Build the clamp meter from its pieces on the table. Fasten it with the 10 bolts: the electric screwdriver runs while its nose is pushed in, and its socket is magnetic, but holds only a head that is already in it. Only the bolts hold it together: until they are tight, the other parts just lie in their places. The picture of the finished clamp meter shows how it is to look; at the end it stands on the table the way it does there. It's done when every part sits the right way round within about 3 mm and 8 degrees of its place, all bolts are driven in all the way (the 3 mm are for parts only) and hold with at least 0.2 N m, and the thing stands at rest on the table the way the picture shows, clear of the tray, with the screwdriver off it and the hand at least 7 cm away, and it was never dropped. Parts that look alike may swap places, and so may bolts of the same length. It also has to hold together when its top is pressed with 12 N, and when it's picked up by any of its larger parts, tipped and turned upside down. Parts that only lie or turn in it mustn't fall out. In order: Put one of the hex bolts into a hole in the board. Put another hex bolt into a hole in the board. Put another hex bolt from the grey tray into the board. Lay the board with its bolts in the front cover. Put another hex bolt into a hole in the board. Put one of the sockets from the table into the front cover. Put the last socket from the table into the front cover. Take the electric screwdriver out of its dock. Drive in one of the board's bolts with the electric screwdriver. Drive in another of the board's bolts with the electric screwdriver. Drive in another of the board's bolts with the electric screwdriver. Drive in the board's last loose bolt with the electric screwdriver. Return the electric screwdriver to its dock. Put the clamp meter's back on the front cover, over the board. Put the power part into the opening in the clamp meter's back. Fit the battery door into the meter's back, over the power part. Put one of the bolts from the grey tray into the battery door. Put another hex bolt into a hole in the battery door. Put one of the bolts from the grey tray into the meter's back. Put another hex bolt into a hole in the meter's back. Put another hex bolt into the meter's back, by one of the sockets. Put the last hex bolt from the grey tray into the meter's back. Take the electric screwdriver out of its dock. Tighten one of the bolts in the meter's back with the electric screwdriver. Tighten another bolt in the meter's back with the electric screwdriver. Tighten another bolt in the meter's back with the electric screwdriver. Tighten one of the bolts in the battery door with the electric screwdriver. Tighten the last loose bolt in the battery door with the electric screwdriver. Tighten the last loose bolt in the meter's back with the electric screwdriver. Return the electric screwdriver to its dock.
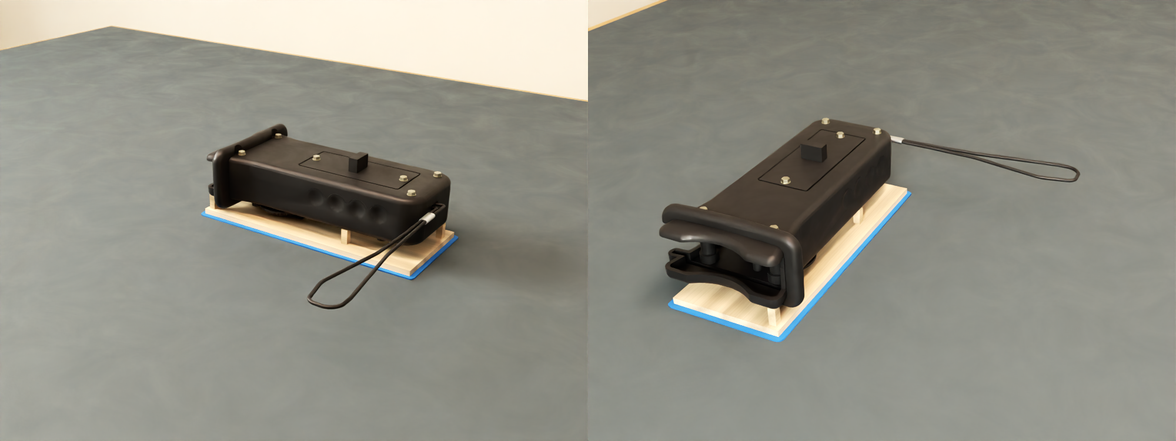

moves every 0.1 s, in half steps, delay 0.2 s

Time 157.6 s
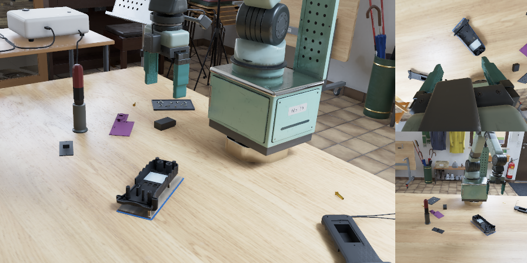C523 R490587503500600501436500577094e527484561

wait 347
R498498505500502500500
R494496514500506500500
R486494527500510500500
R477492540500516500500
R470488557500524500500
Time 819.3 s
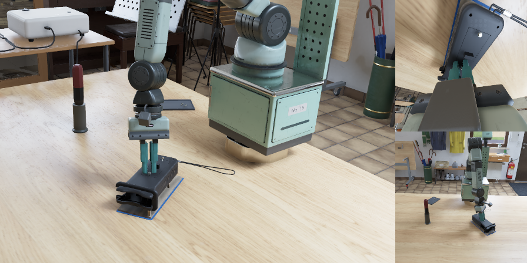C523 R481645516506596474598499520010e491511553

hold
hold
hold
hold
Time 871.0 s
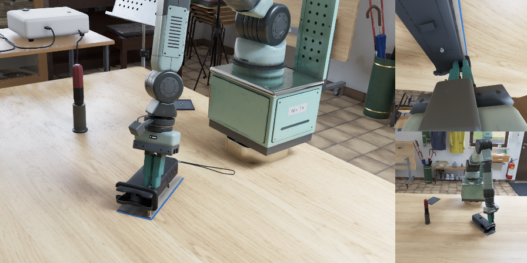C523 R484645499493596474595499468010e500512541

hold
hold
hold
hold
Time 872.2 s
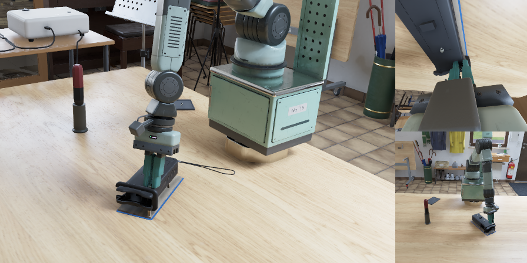C523 R484645499493596474595499468010e500512541

hold
hold
hold
hold
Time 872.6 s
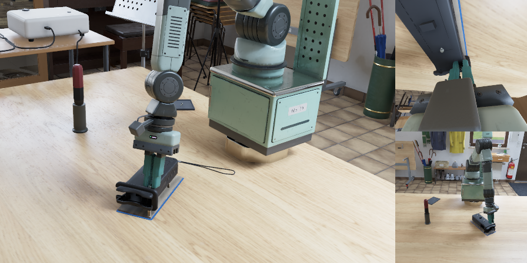C523 R484645499493596474595499468010e500512541

hold
hold
hold
hold
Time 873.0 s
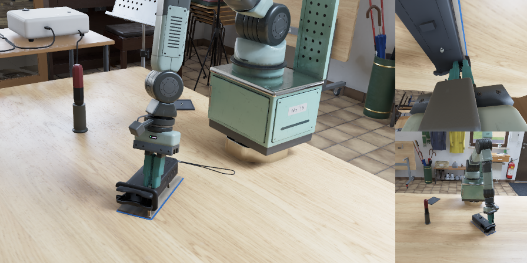C523 R484645499493596474595499468010e500512541

hold
hold
hold
hold
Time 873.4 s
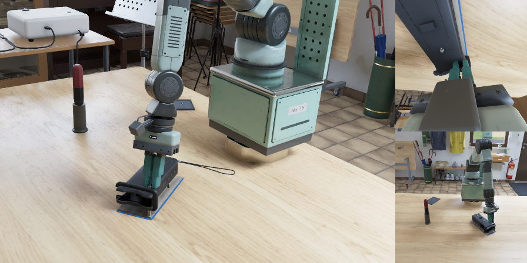C523 R484645499493596474595499468010e500512541

hold
hold
hold
hold
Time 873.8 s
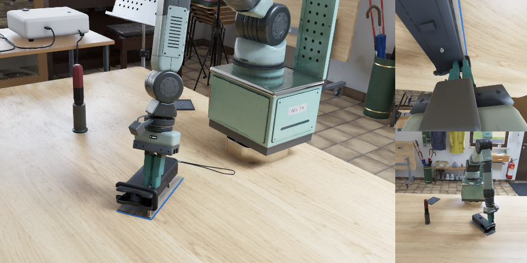C523 R484645499493596474595499468010e500512541

hold
hold
hold
hold
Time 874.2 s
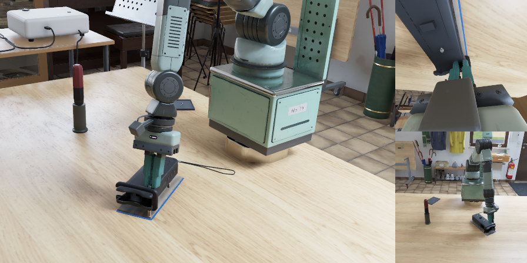C523 R484645499493596474595499468010e500512541

hold
hold
hold
hold
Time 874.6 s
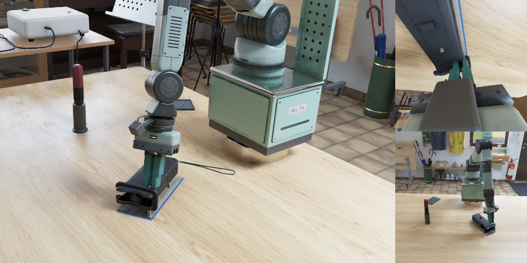C523 R484645499493596474595499468010e500512541

hold
hold
hold
hold
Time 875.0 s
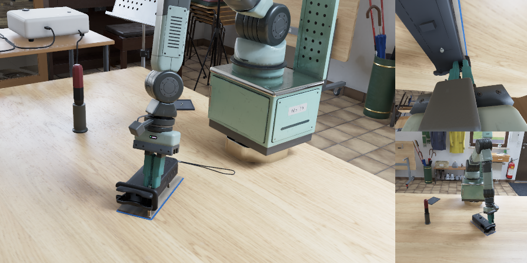C523 R484645499493596474595499468010e500512541

hold
hold
hold
hold
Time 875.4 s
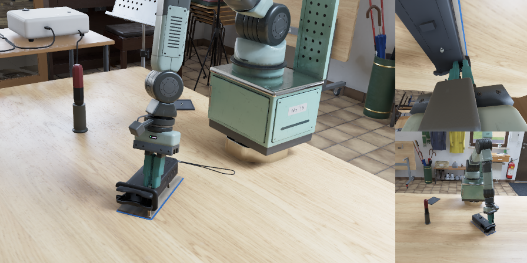C523 R484645499493596474595499468010e500512541

hold
hold
R500498500
R499494498
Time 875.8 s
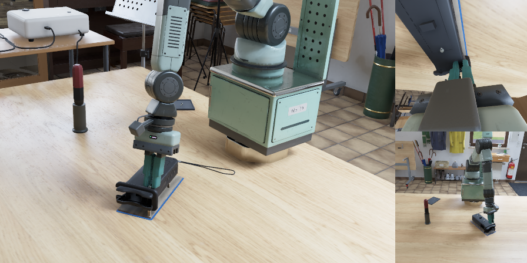C523 R484645499493596474595499468010e500512541

R499490498
R500484500
R496480506500498500500
R490478511502494499500
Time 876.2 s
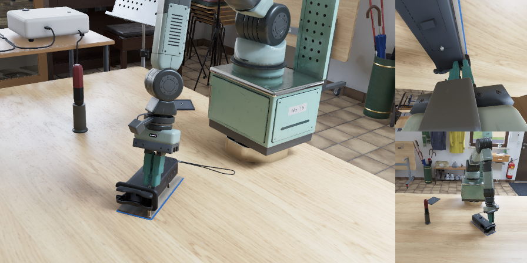C523 R484643499493596474595499468010e502510541

R477474522505488497500
R467472534508480498500
R455468550510472497500
R444464567513466498500
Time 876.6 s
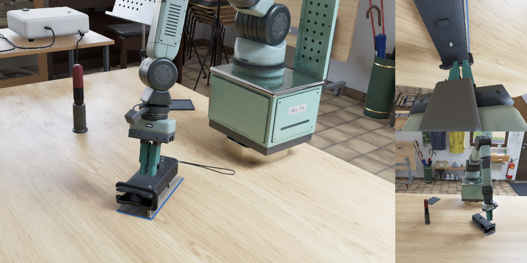C523 R479636505497597478598499480010e502506545

R440460578515462499500
R436460584518458500500
R437462586516458501500
R435462591516458501500e485484547
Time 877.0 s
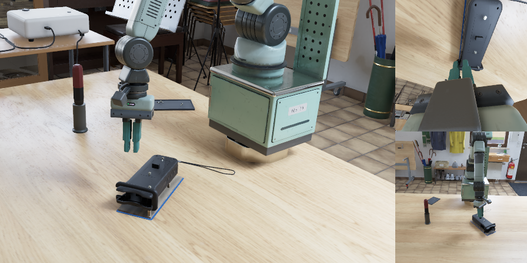C523 R467629519502599487600499505010e500501554

R442464592517456503500
R450468593518454505500
R457478599517456507500
R462488605516456510500
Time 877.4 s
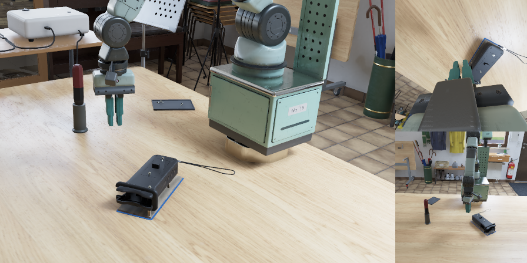C523 R454620542501600501591499541010e498498564

R462492610516452510500
R466494610514452511500
R472496616513452514500
R479498617512452516500
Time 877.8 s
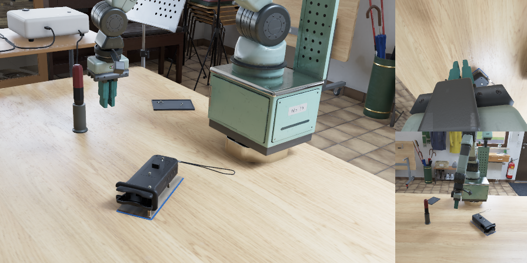C523 R447619563493599510574499567010e497495572

R483500612512452516500
R486500609510452517500
R492498608508452516500
R498498612506450517500
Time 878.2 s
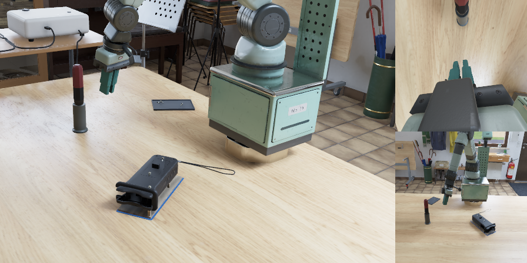C523 R443619588476596513546500589010e498492581

R505500611505450520500
R511500606505452520500e495500558
R522498605502450519500e495504567
R527496598500450518500
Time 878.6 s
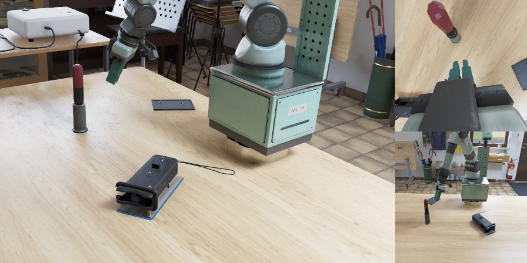C523 R444618612460592505510499600010e498491595

R535498596496450520500
R541500594496450520500
R551504591493450519500
R561512588493448517500
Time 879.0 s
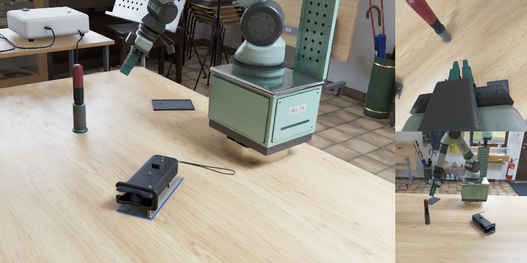C523 R452618632449585486472499596010e497493614

R563522580490450516500
R562532574490452516500
R562544568489456514500
R564554563487458511500
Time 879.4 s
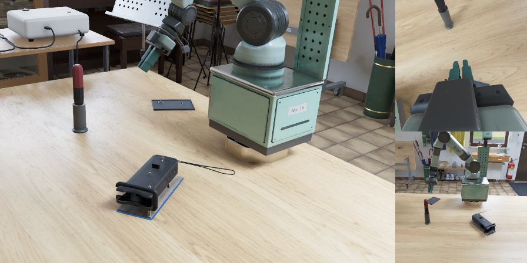C523 R465622650449577461439499579010e496505638

R567564556487458511500
R566568546487460511500
R567568541488462508500
R567568537487464506500
